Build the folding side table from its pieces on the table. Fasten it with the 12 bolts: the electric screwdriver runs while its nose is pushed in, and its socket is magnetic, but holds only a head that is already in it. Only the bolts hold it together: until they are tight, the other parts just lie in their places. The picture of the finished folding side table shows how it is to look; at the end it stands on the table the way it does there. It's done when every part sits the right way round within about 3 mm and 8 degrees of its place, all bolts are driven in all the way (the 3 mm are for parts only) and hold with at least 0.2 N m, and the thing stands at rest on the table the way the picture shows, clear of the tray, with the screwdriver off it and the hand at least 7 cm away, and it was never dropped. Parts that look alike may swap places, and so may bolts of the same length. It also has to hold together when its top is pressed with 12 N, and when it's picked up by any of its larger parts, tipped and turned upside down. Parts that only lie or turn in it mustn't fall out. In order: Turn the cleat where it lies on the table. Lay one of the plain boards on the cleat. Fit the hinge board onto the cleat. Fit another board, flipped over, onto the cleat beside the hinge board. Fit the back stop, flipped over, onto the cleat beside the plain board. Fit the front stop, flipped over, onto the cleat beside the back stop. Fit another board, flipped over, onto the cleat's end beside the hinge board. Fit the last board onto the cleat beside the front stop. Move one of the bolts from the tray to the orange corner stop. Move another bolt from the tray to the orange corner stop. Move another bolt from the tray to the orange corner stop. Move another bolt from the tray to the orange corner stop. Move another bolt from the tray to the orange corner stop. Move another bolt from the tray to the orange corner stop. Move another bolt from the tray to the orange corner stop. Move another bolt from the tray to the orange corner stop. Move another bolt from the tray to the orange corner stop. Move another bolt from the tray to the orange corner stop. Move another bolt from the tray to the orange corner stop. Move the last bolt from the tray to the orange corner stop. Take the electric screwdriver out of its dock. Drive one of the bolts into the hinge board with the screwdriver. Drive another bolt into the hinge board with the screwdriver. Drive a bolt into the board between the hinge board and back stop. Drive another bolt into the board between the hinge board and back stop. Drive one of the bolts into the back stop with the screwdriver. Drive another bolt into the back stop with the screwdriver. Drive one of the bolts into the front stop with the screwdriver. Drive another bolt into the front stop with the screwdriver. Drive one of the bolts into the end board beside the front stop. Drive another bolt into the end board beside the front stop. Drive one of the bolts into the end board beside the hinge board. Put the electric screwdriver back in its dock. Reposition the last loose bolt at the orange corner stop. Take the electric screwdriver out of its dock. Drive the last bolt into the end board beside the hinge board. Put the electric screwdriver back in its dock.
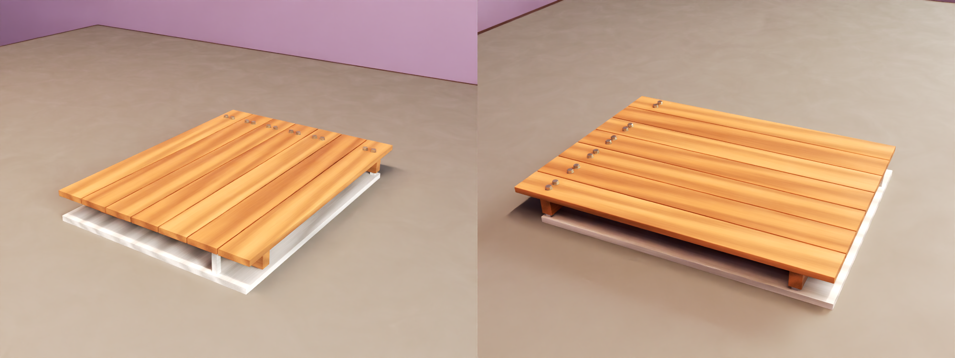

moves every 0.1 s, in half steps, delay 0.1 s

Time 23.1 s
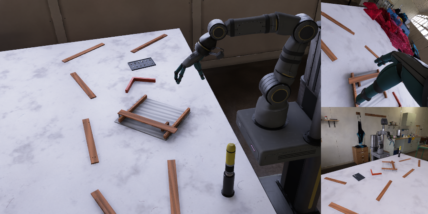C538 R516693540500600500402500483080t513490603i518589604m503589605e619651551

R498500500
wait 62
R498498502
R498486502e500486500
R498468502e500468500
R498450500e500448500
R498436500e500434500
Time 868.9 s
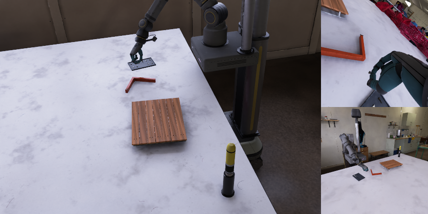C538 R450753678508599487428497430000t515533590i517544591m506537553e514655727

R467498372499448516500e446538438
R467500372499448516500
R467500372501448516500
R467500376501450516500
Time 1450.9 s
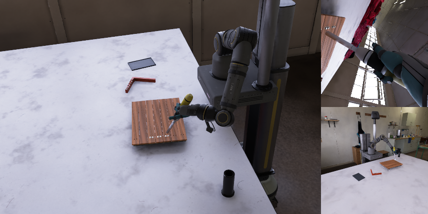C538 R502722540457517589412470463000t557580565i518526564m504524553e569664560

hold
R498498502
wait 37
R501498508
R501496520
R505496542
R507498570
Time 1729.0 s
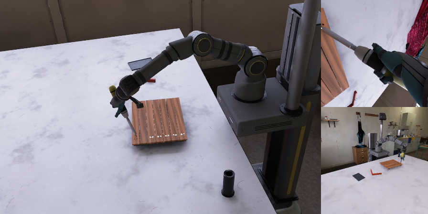C538 R445727554520562576408539492000t557580566i517526562m504523552e526663556

hold
hold
hold
hold
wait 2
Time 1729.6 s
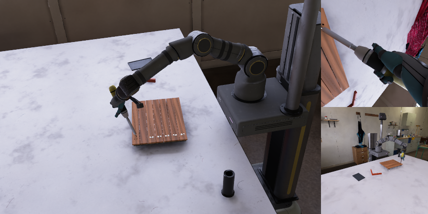C538 R445727554520562576408539492000t557580566i517526562m504523552e526663556

R498498502
R496496502
hold
R496496502
hold
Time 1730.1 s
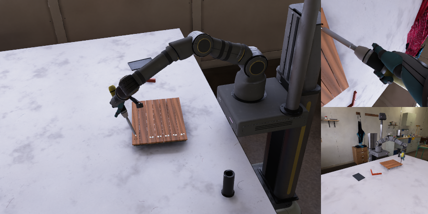C538 R445727554520562576408539492000t557580566i517526562m504523552e526663556

R498498502
hold
hold
hold
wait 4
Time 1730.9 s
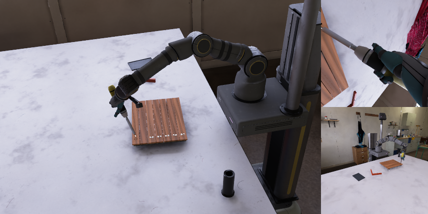C538 R445727554520562576408539492000t557580566i517526562m504523552e526664556

hold
hold
hold
hold
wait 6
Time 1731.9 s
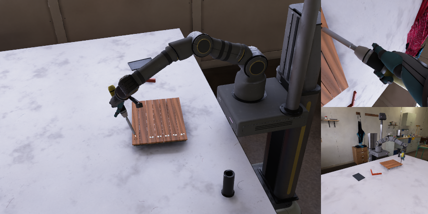C538 R445727554520562576408539492000t557580566i517526562m504523552e526664556

hold
hold
hold
hold
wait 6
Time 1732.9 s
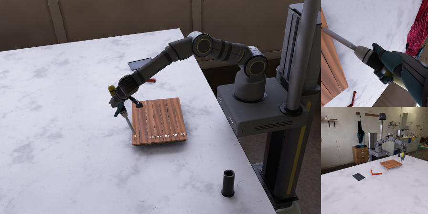C538 R445727554520562576408539492000t557580566i517526562m504523552e526664556

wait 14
R504500498
R508506495
R510510493
R508510495
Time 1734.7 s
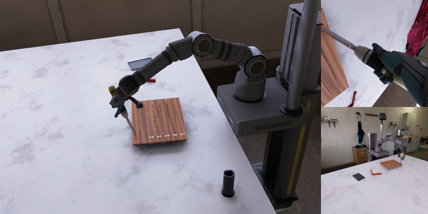C538 R445728554520562576408539492000t557580566i517526562m504523552e526664556

R506508498
R502504500
R500504502
hold
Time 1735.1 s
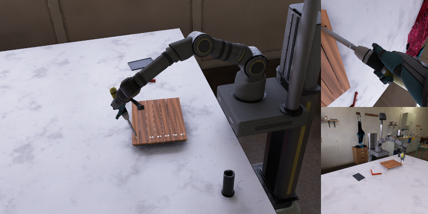C538 R446730553520562576408539492000t557580566i517526562m504523552e526664556

R498502504
hold
R496500504
hold
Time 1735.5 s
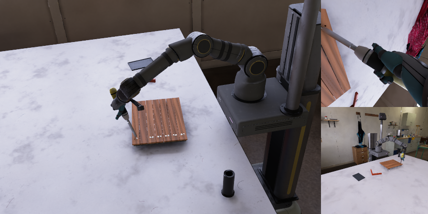C538 R446730554520562576408539492000t557580566i517526562m504523552e526664556

R496500504
R496500504
R504496498504500506500
R517484485513500517500
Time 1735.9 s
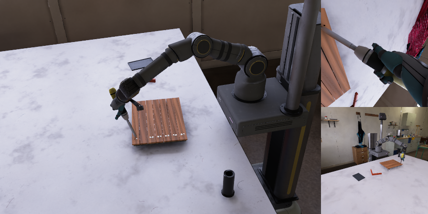C538 R445730554520562576408539492000t557580566i517526562m504523552e526664556

R530474474520500527500
R538470465526500532500
R542472463528500534500
R545476461530500534500
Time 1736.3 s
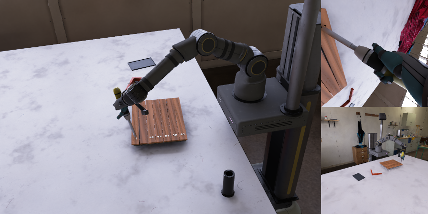C538 R449727550512556582404528495000t557580566i517526562m504523552e529660552

R547478461530500534500e527488458
R549482461530500534500
R542486465526500530500
hold
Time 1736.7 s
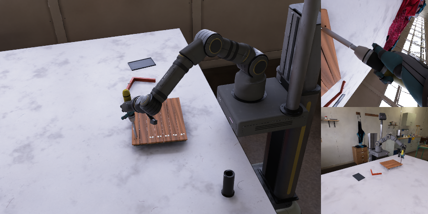C538 R457724544502542591400509498000t557580566i517526562m504523552e535658544

R513496489
hold
hold
hold
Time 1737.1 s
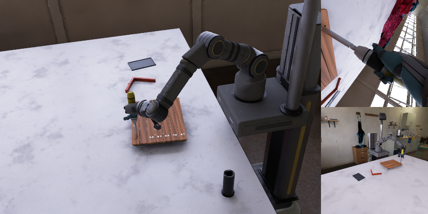C538 R458723542501538592400505499000t557580566i517526562m504523552e535658542

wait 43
R498500500
R498502500
hold
R500502500
R500502502
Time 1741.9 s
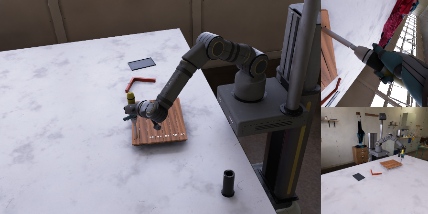C538 R458724542501538592400505499000t557580566i517526562m504523552e535659542

R502502502
R504500502
R506500502
R506500502
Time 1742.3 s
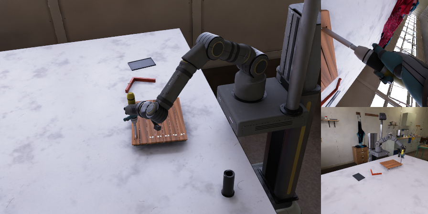C538 R458724542501538592400505499000t557580566i517526562m504523552e535659542

hold
R500498504
R496498502
R494498502
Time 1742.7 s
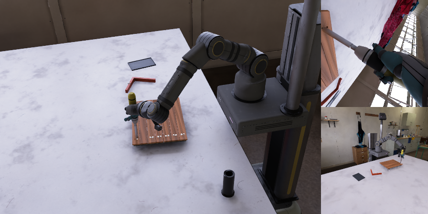C538 R459724542501538592400505499000t556580566i517526562m504523552e535659542

hold
R494500502
R498500500
R502500500
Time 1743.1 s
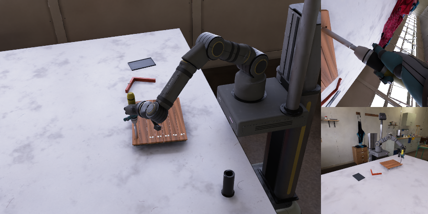C538 R458724543501538592400505499000t556580566i517526562m504523552e535659542

hold
hold
hold
hold
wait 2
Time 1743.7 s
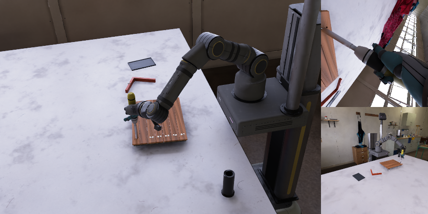C538 R458724542501538592400505499000t556580566i517526562m504523552e535659542

Re524500466
hold
hold
R500500502
R498504502
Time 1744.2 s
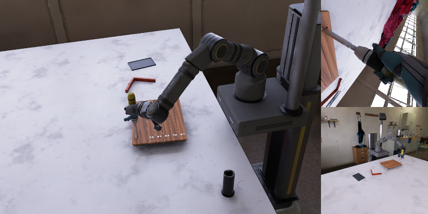C538 R458724542501538592400505499000t556580566i517526562m504523552e538659538

R500506502
hold
hold
R500504502
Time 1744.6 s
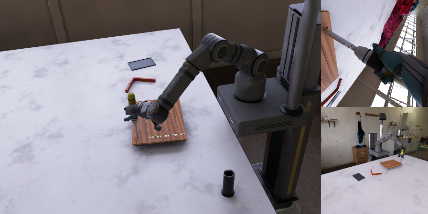C538 R458725542501539592400504499000t556580566i517526562m504523552e538659538

R500506500
hold
hold
hold
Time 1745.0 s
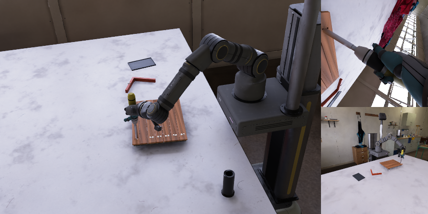C538 R458725542501539592400504499000t556580566i517526562m504523552e538659537

hold
R498504502
hold
hold
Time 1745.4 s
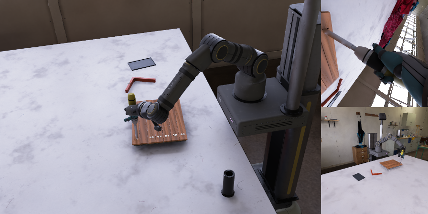C538 R458725542501539592400504499000t556580566i517526562m504523552e538659537

R500506502
hold
hold
hold
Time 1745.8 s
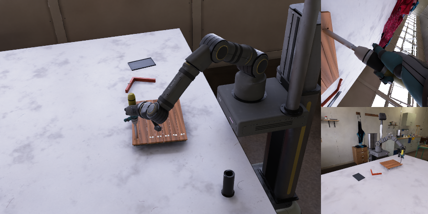C538 R458725542501539592400504499000t556580566i517526562m504523552e538659538

hold
hold
hold
hold
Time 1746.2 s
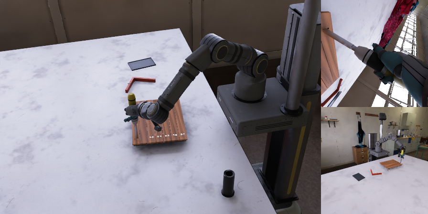C538 R458725542501539592400504499000t556580566i517526562m504523552e538659538

R500506500
hold
hold
hold
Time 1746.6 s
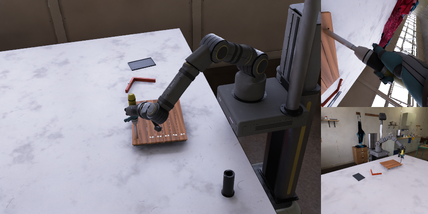C538 R459726542501539592400504499000t556580566i517526562m504523552e538659537

hold
hold
hold
hold
